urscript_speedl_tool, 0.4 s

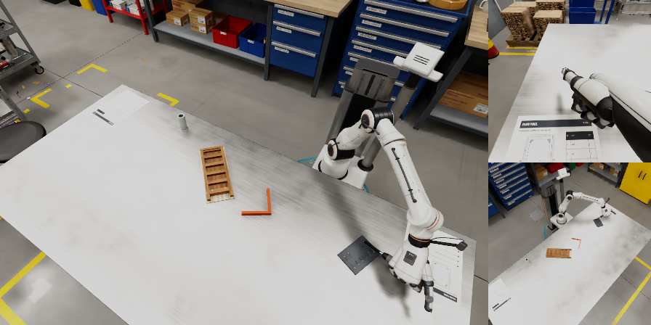R 648 1070 269, 49 84 -21, -71 25 -66, 0, tips 92 135 113, 32 55 91, 8 51 81, -17 51 73, -40 58 90. Base. Camera 1847, 0 78 63, 100 0 0

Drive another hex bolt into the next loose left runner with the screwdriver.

speedl(in_tool([-0.004, 0.001, -0.002, 0.00, 0.00, 0.00]), a=5)
rq_move(255)
set_thumb([0.000, 0.000, 0.000])
set_index([0.000, 0.000, 0.000])
set_middle([0.000, 0.000, 0.000])
set_ring([0.000, 0.000, 0.000])
set_little([0.000, 0.000, 0.000])
set_base([0.000, 0.000, 0.000])
